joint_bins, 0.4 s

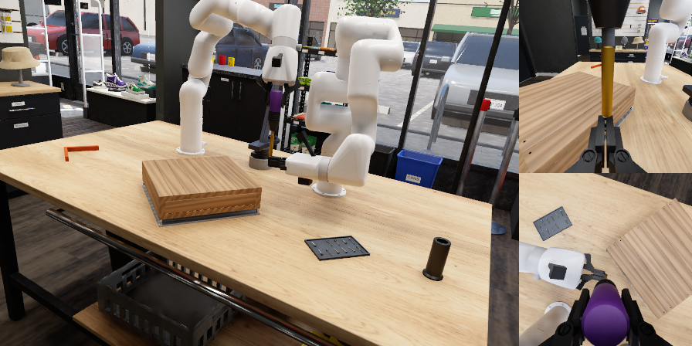R joints 119 13 -53 94 -6 64 -129, 298 199 343, 35 13 -93, 33 -94 -1, 36. L joints -24 6 -9 159 62 93 13, 304 224 149, 8 -99 -9, -100 -8 1, 2. Camera 1324 738 522, -82 -46 -34, -51 85 9

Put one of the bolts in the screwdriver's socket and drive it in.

128 129 128 129 128 127 128 3 128 128 128 128 128 128 128 0
